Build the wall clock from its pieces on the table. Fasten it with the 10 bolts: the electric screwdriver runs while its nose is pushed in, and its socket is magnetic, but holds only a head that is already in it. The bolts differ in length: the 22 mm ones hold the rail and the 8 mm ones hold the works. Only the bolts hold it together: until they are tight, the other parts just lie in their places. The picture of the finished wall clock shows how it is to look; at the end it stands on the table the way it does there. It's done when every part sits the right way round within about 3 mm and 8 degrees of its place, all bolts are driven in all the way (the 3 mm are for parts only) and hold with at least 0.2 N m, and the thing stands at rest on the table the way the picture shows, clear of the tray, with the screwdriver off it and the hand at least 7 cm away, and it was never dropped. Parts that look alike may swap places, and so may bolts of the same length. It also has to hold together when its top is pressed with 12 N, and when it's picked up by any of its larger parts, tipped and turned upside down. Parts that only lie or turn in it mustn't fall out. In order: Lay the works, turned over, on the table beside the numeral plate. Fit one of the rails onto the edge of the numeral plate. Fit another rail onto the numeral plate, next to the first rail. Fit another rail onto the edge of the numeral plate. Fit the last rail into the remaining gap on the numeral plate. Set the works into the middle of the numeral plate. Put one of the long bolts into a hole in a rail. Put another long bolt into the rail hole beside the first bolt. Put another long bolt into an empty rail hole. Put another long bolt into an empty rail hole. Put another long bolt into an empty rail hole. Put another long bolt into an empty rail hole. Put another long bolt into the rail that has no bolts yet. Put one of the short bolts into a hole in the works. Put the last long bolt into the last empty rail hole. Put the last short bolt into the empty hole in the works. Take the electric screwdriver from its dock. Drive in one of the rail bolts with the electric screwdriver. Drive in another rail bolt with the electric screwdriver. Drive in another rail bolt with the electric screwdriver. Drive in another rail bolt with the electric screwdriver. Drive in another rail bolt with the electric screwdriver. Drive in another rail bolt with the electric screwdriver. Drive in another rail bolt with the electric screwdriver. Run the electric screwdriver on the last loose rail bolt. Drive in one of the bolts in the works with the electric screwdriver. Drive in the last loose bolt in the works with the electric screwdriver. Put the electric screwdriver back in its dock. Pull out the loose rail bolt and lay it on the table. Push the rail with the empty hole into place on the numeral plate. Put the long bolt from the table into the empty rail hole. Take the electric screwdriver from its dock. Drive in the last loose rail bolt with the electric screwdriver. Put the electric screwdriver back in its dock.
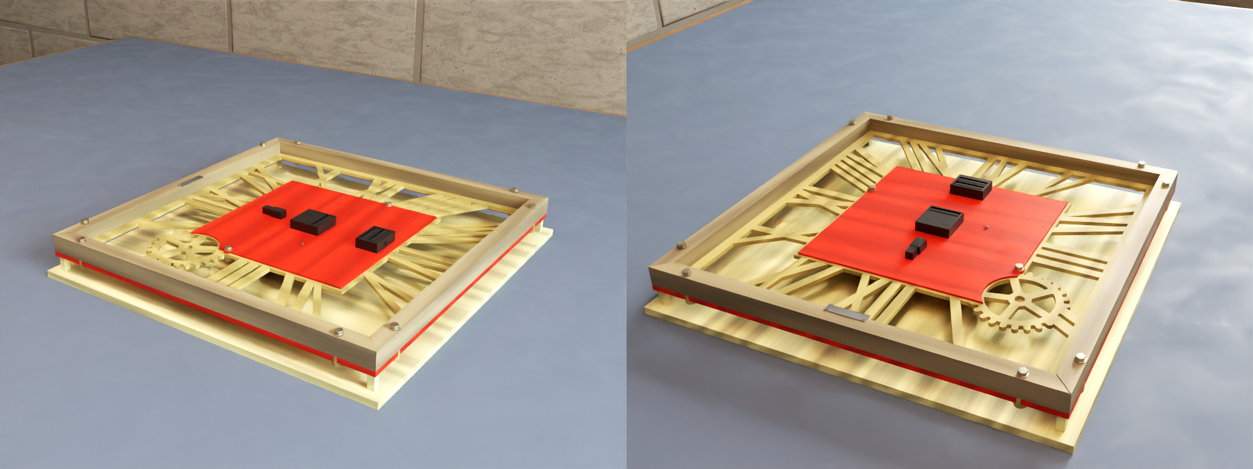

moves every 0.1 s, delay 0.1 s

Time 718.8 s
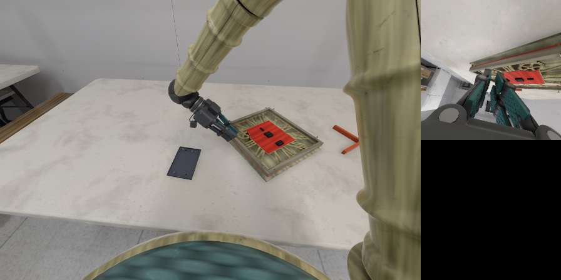C544 R523594357574561472540494592011e537473311 E506544

R543500489500509500500e514489489
R539501490500508500500e502489486
R527499493500506500500
R516498498500503500500
